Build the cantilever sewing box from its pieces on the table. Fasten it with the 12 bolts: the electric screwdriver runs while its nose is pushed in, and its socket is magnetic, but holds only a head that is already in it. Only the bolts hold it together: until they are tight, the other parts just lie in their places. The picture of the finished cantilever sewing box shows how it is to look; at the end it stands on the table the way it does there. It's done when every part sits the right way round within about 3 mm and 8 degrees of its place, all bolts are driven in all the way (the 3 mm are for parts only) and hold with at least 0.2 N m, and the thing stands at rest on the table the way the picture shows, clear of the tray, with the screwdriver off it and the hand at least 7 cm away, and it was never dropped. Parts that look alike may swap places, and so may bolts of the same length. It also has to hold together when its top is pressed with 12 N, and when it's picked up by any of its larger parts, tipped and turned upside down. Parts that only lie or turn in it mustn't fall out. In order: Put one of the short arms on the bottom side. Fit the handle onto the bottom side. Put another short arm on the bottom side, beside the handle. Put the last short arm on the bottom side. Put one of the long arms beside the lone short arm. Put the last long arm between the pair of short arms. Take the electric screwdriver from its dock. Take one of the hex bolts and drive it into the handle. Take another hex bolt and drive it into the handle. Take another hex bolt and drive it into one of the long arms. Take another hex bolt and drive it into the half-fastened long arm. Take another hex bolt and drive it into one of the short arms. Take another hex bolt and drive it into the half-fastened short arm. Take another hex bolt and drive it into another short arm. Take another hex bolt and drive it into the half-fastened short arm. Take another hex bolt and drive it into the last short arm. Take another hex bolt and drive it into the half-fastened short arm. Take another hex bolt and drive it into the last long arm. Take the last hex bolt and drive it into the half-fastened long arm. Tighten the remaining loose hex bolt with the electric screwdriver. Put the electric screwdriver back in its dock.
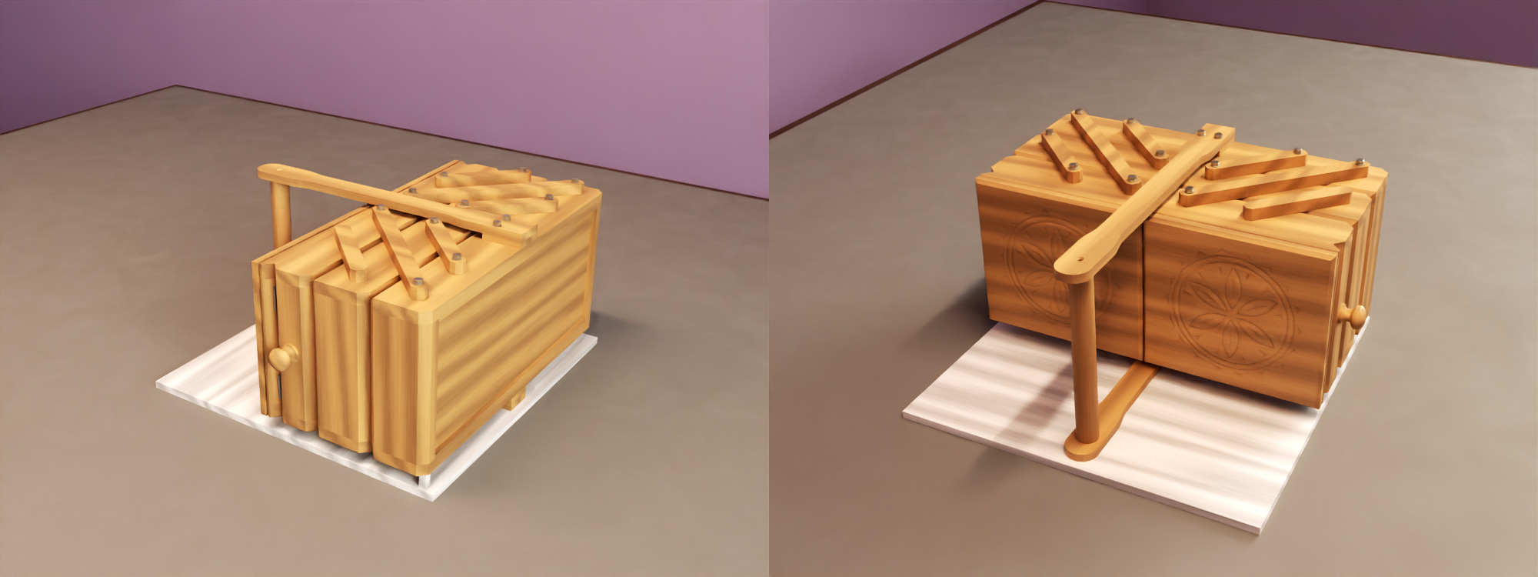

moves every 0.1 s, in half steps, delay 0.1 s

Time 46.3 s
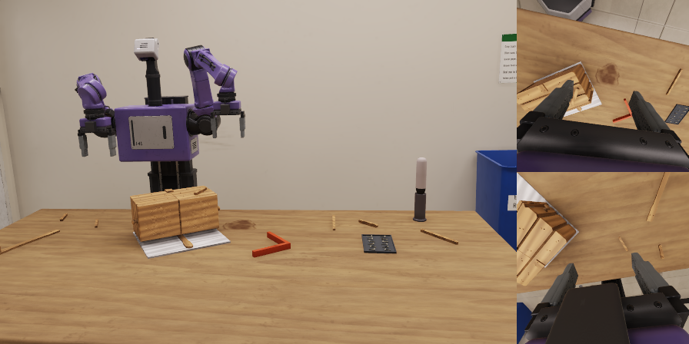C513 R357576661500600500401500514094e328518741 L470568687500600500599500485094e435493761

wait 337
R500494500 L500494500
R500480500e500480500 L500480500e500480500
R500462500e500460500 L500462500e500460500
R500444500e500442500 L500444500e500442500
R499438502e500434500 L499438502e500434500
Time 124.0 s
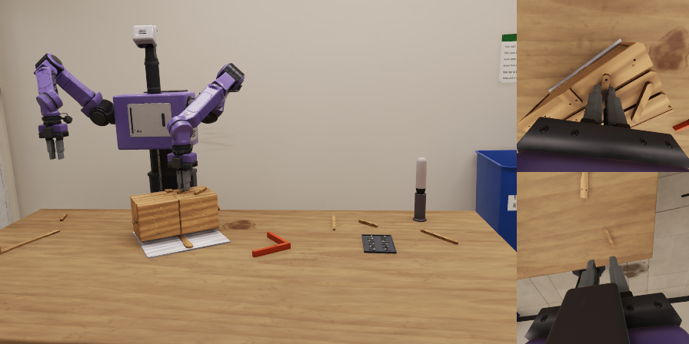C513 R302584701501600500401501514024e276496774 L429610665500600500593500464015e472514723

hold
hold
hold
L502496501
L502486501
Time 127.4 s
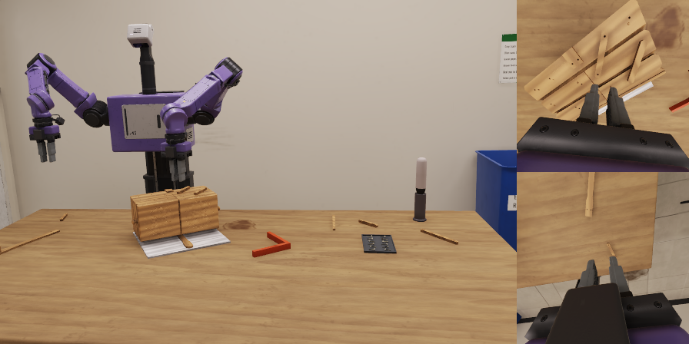C513 R300584686501600500401501514024e274496760 L427598650500600500593500464018e470509712

hold
hold
hold
hold
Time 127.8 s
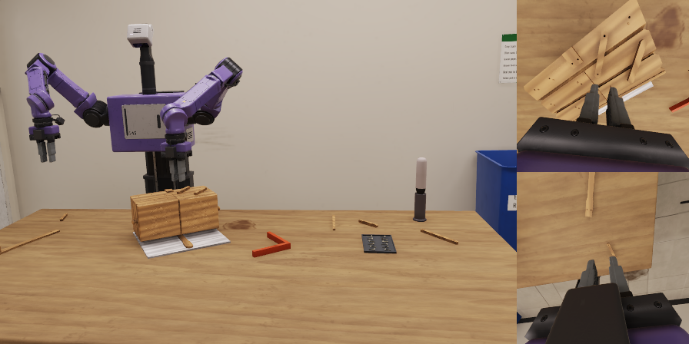C513 R300584687501600500401501514024e274496760 L427598650500600500593500464018e470509712

hold
hold
hold
hold
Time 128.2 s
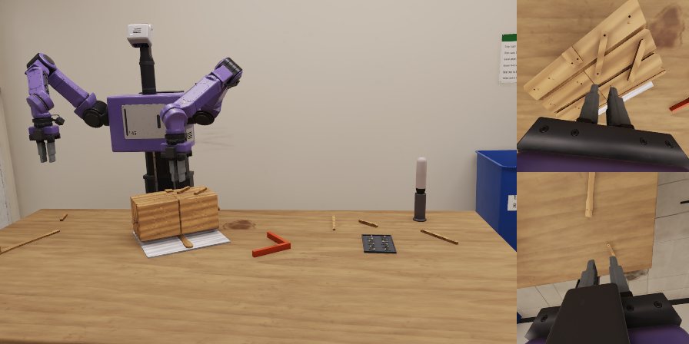C513 R300584686501600500401501514024e274496760 L427599650500600500593500464018e470509712

hold
hold
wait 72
R501502498500500500507
R500518488500504500500
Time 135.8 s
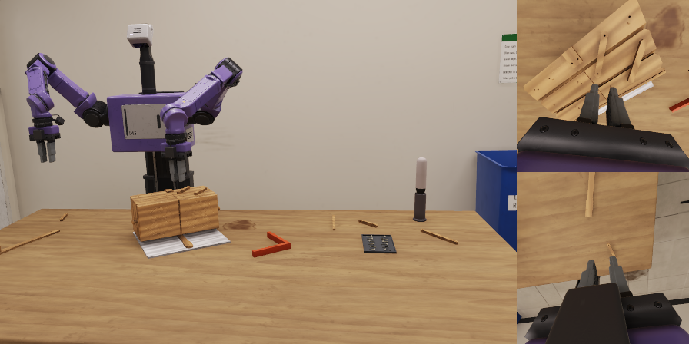C513 R300584686501600500401501514031e274496759 L427598650500600500593500464018e470509712

R500538475500508500500
R498568453500514500500
R499592436500520500500
R498608424500522500500e524548402
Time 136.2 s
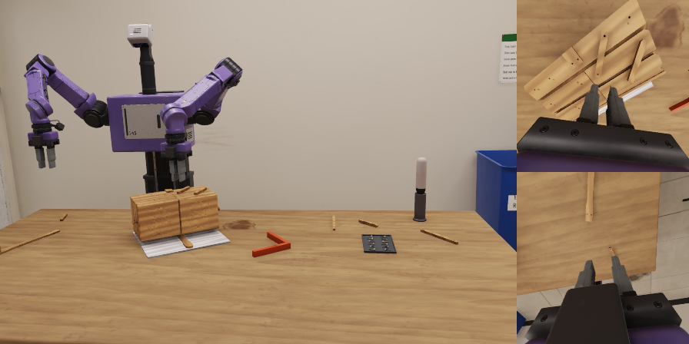C513 R300593680501600500402501521031e277499751 L427598650500600500593500464018e470509712

R500614420500524500500
R500616420497524501500
R500618420497526501500
R500618420497526501500e532588413
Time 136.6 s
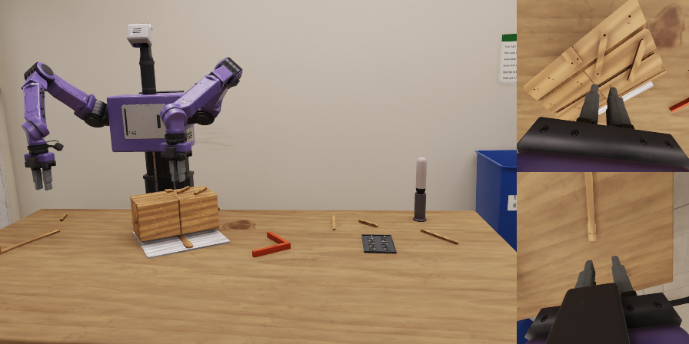C513 R300611668500600501406500534031e282509734 L427598650500600500593500464018e470509712

R499616422497524501500
R499600431498520499500
R500578445496516498500
R500548466
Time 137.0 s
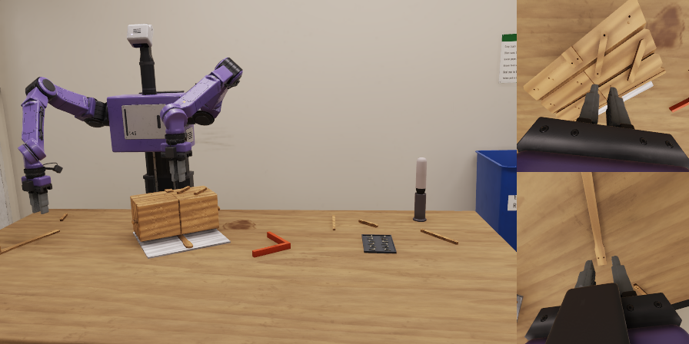C513 R300626657500600501410500544031e286520725 L427599650500600500593500464018e470509712

R500524484497506501500
hold
hold
hold
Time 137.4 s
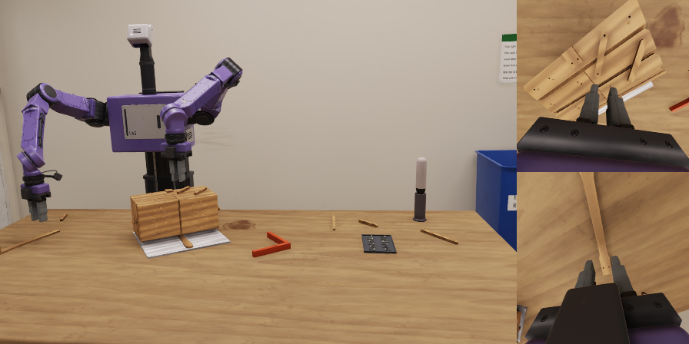C513 R300631654500600500412500547031e288526721 L427598650500600500593500464018e470509712

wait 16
R501500498
R496506491
R490514481
R479526463
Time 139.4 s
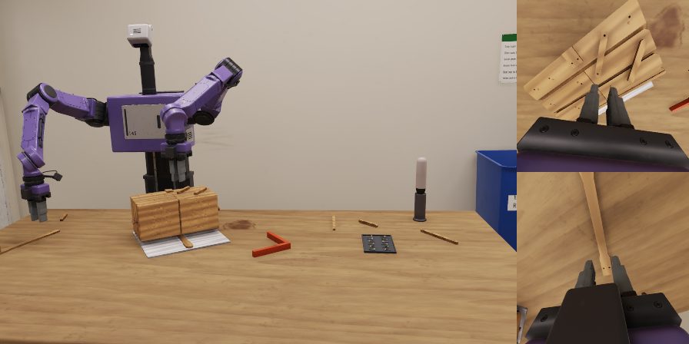C513 R300631654500600500412500547031e288527720 L427598650500600500593500464018e470509712

R469538444
R466548438
R467552439
R477550455
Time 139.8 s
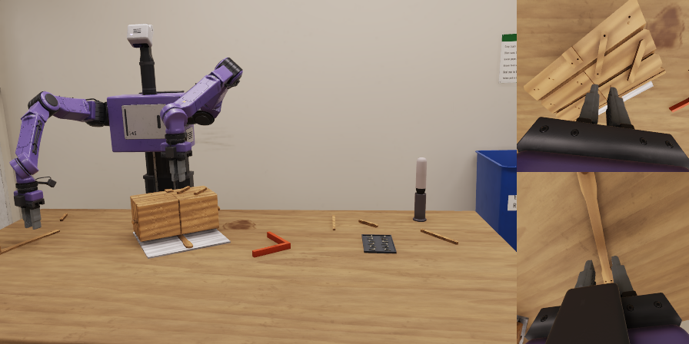C513 R296636647500600500412500547031e290536717 L427598650500600500593500464018e470509712

R487544474
R495536488
R498526495
R499516497
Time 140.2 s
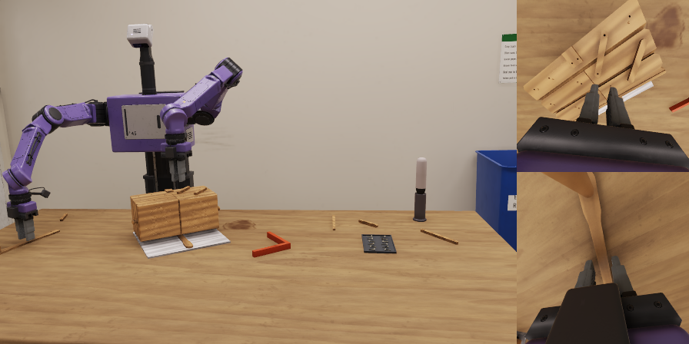C513 R293644641501600500412500547031e293548714 L427599650500600500593500464018e470509712

hold
hold
hold
R500500500500500500469
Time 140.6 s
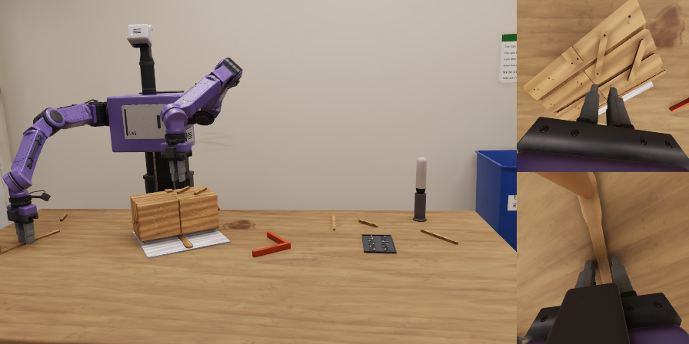C513 R293646641500600500412500547031e294550714 L427599650500600500593500464018e470509712

hold
hold
hold
hold
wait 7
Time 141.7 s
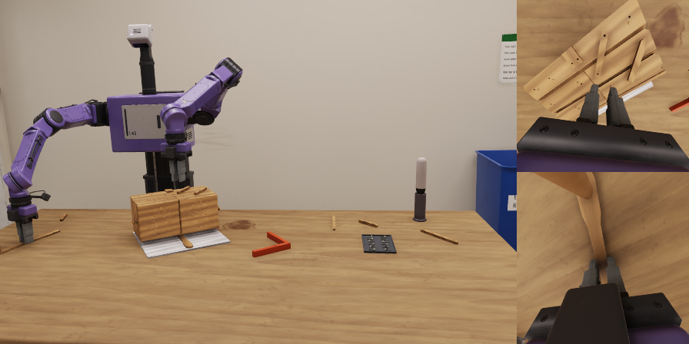C513 R293646641500600500412500547017e294550714 L427598650500600500593500464018e470509712

hold
R500498500 L497498501501500503512
R500488500 L488494509503498511500
R502472501499500497500 L475488521505498523500
R514448508496498491500 L453480536511494542500
R534428516493496480500 L436470550515494561500
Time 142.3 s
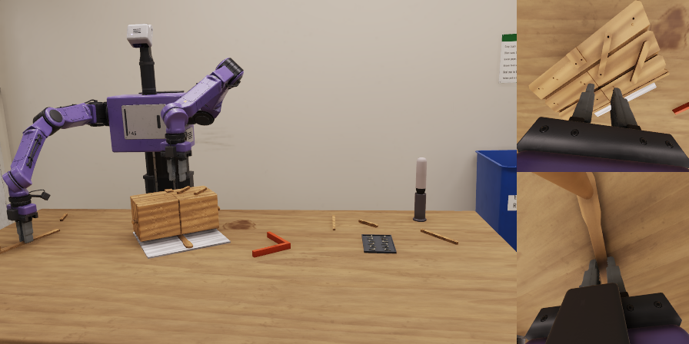C513 R293643640501600499412501547017e292546715 L424598652493600502593508465030e474510714

R562416529489494466500e432418540 L424462559520492572500
R585410537485490453500 L420456563520490580500
R600410543482488442500 L417452564521490582500
R606408544481488439500 L417450564523490583500
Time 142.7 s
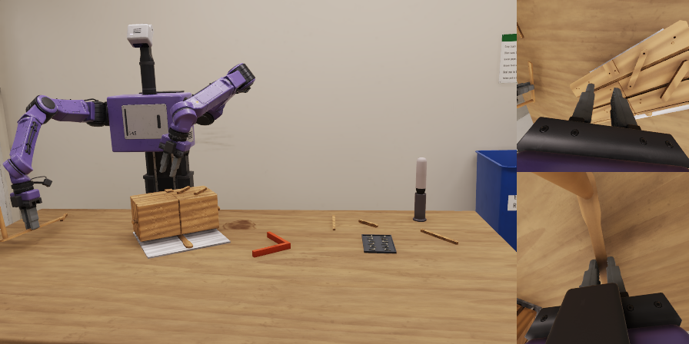C513 R300633644515599494412516544017e285536720 L414593659461591509587540470030e484516717

R608406548480488437500 L420446563523490583500e568586530
R609404551480488437500 L423446561523490583500
R608402552480488437500 L426444560521490582500
R605402553480488437500 L427442558521490582500
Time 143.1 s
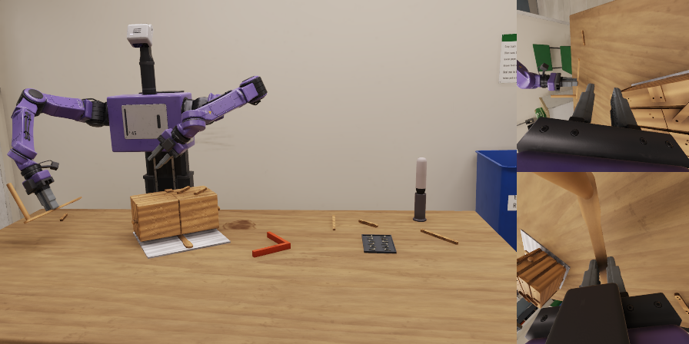C513 R319616653551585485422553534017e268531733 L399584671421559516556581483030e497531723

R604400552480488437500 L429442559521490582500
R602400551480488437500 L435444556520490580500
R602400551480488437500 L448454545518492567500
R601400553480488437500 L465468531514492549500
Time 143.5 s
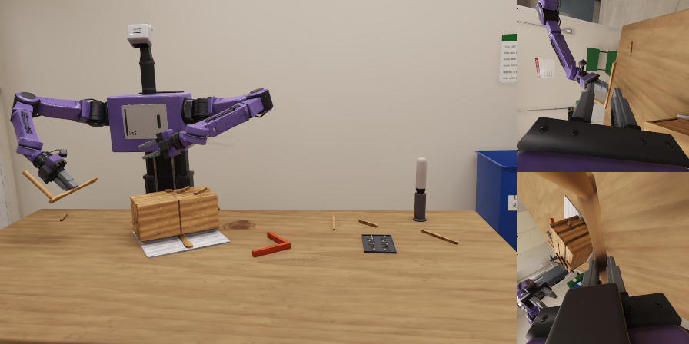C513 R336601661577561481443579522017e259536742 L388575680403518516517598495030e501542725

R597400551478490436500 L481480517509494530500
R596400550478490436500 L489490508
R593400551479490438500 L485496506
R587404550480490441500e493572508 L477500505
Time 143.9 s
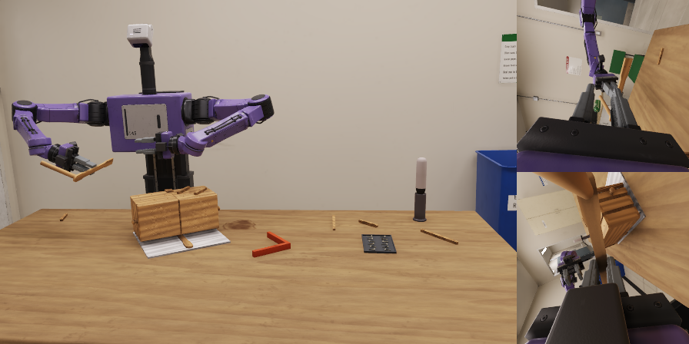C513 R350587668592534481468594511017e256543746 L384572683401501514501600500030e501545725

R570420543484492450500 L461500508e482500474
R551440532487494461500e502552501 L451500507500502500500
R529462518493496476500 L452498508
L460502506
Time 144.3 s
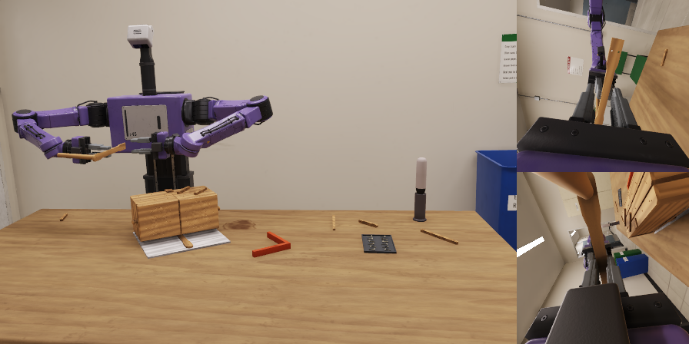C513 R363573675599505484495600501017e255552746 L379571684401500514500600500030e499545722

R504494502
L489500503
hold
hold
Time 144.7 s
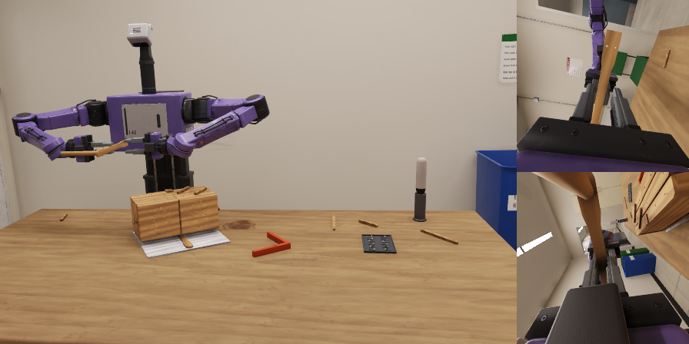C513 R364572676599499485500600499017e255555746 L374572685401500515500600500030e496544719

hold
hold
hold
hold
L500500500
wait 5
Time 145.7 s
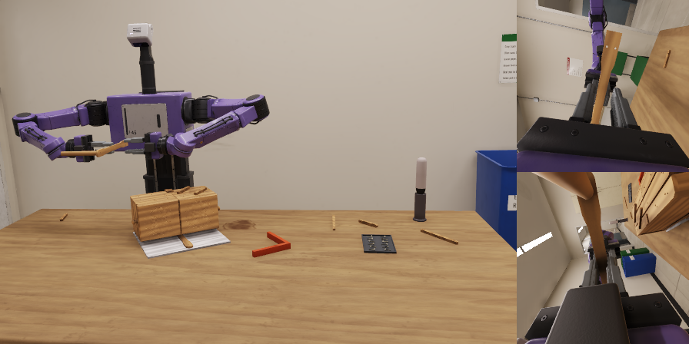C513 R364571676599499485500600499017e255555746 L374572685401500514500600500030e496544718

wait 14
L496500500
L486500501
L475500504
L462500507
L459500507500502500500
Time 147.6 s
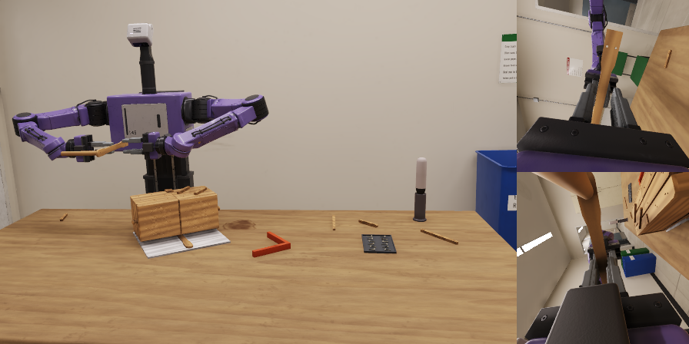C513 R364571676599500485500600499017e255555746 L372572685401500514500600500030e495544717

L465500506
L477500504
L487500502
hold
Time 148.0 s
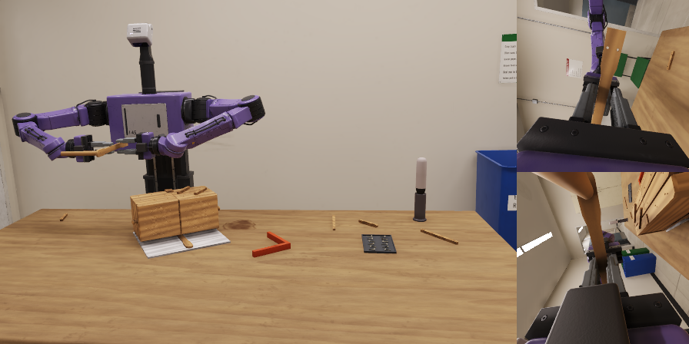C513 R364572676599499485500600499017e255555746 L366572686401500515500600500030e492544714

hold
hold
L500500500500500500470
hold
hold
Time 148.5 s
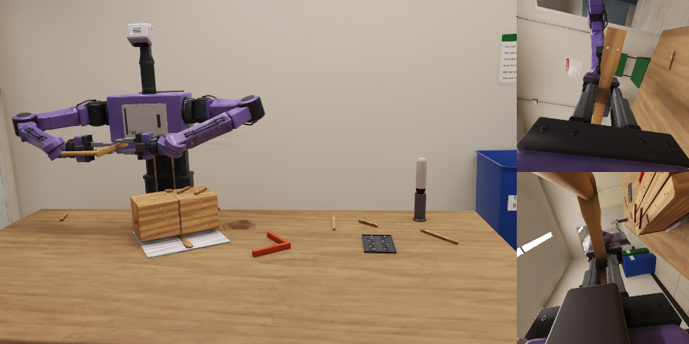C513 R364571676599499485500600499017e255555746 L366572686401500515500600500028e491544713

hold
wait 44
R500498500500500500515
R500498500500500500513
hold
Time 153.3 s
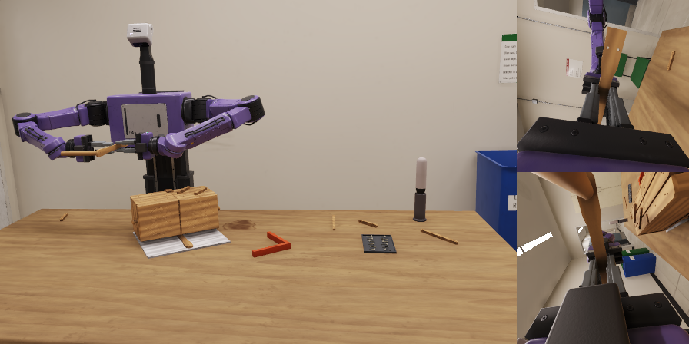C513 R364571676599500485500600499029e255555746 L366572686401500515500600500017e491544713

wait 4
R492500502
R479502505500500500494
R458508511500500504500
R437518520499498513500
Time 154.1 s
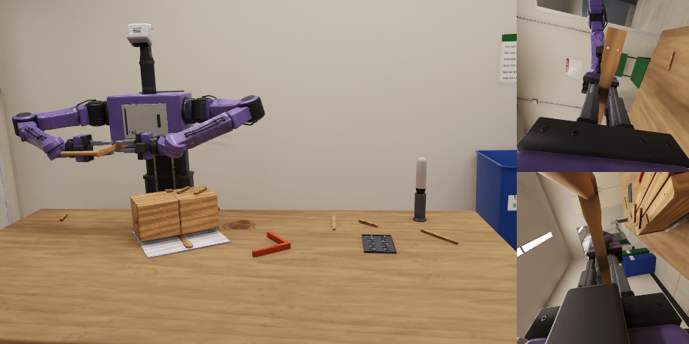C513 R363571676599500485500600499024e255554747 L366572686401500515500600500017e491544713

R421540532500496530500 L503490499500498496500
R414566544500492546500 L507476495501496489500
R411588549500490562500 L523468483502494476500
R407602549501490569500 L541466468504490459500
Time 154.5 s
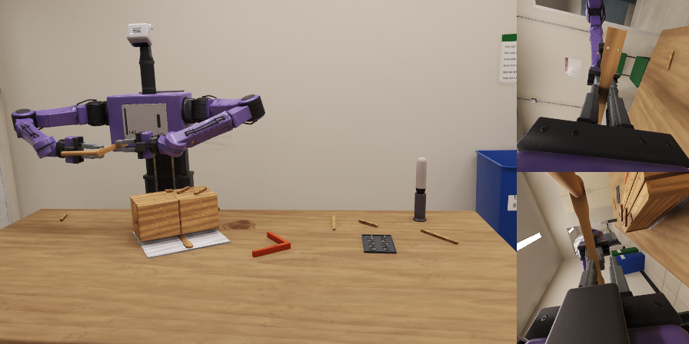C513 R352577681598512486488599499024e251550755 L366571685401502515502600501017e492543714

R402608549501490573500e485474549 L565478449506484444500
R400608550502490576500 L584494434507480433500e499380552
R397606555502488576500 L597508423509478425500
R396604557501488578500 L605514416510476423500
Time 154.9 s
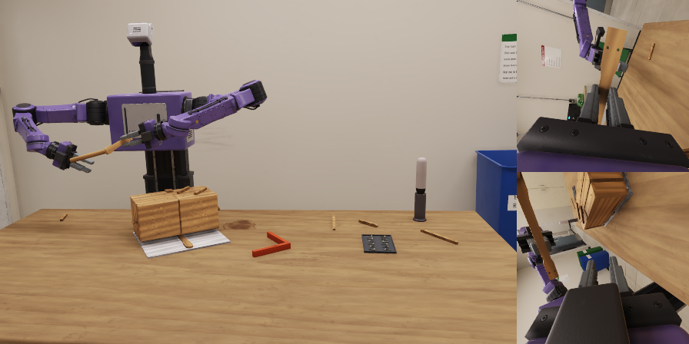C513 R337593689588548492452588497024e248546764 L375567679404527509528596505017e494527720

R397598560501488578500 L611514415509476421500
R396596564501490578500 L612514416510476419500
R397592567501490578500 L615512419508476418500
R398590570502490576500 L616510422508476418500
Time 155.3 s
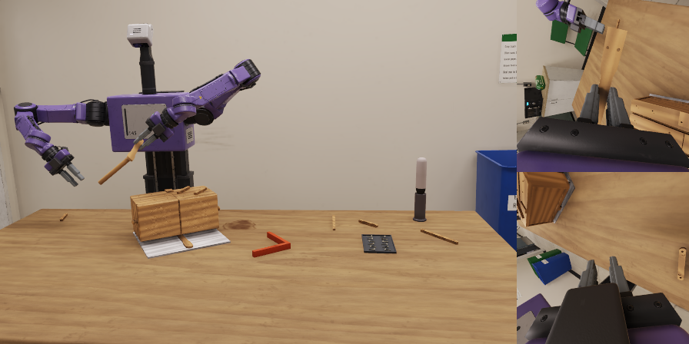C513 R321609698561579497421561494024e246545771 L392570666423564501563576515017e486508726

R400586571502490576500 L610518428508478422500
R402582571500490575500 L603530433508480427500e394450481
R415570563500490566500 L586558447507482433500
R435554551501492553500 L565588460507484442500
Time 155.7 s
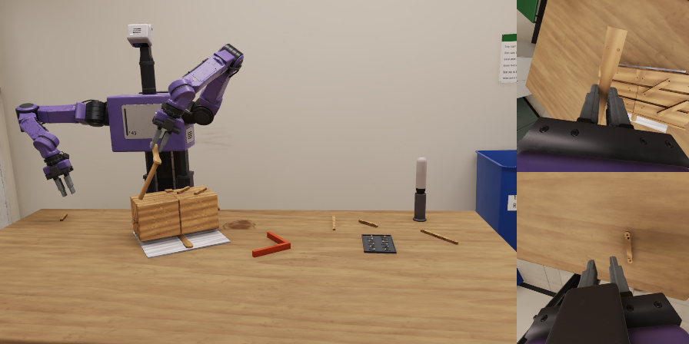C513 R305623710525597499404525489024e246547777 L409572655456590497586543528017e470495726

R458534534501494535500 L549612472505486450500
L540624476504488455500
L535626483503490461500
L528618486504492468500e432540445
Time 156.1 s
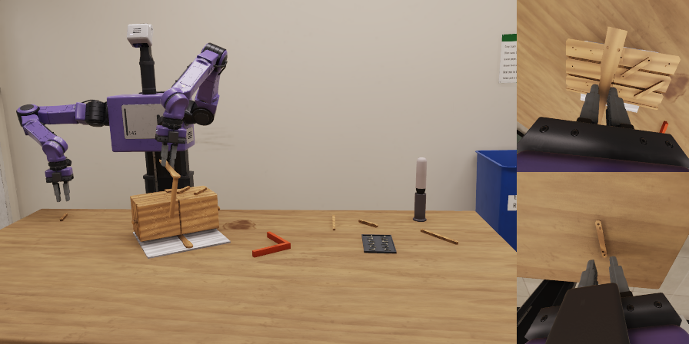C513 R297630716502600500401502486024e245548778 L419587649485599498592515537017e455495719

R500500500499500502500 L518596492503496479500
R500500500 L511570497501498487500
L503540499
L501520503
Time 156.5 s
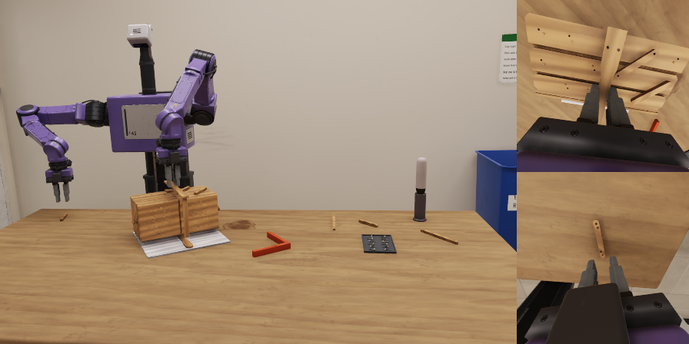C513 R296631716501600500401501486024e245549778 L423604647499600500591501541017e446500711

L499508502
hold
hold
hold
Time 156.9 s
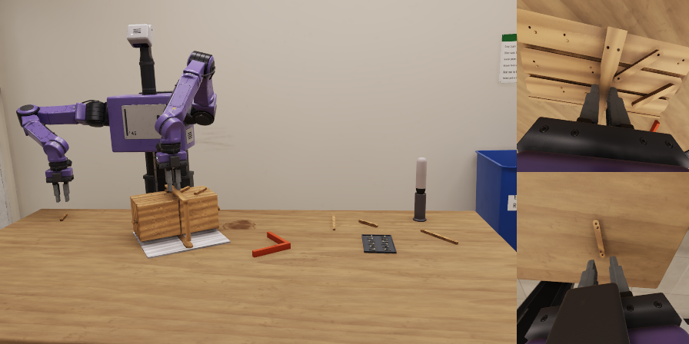C513 R296631716500600500401500486024e245549778 L423606647500600500591500541017e445501710

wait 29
L500502500500498500500
L500504500
L500508500
L500510500
